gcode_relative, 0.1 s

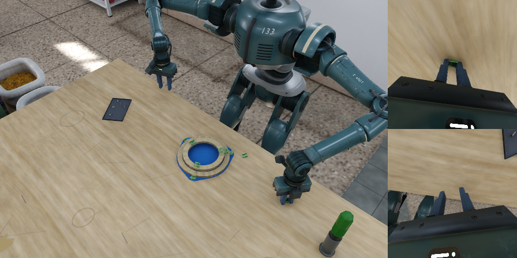R 340 -288 872, 0 0 -100, 38 -92 0, 33. L 406 406 774, 0 0 -100, -80 60 0, 19. Base. Camera 1043 619 1759, -48 -51 -72, -70 71 -3

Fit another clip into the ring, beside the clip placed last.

T1 G91 G1 X0.0 Y0.0 Z0.0 A0.0 B0.0 C0.0 S33.9
T2 G91 G1 X1.1 Y-2.0 Z6.3 A0.0 B0.0 C-0.3 S0.0
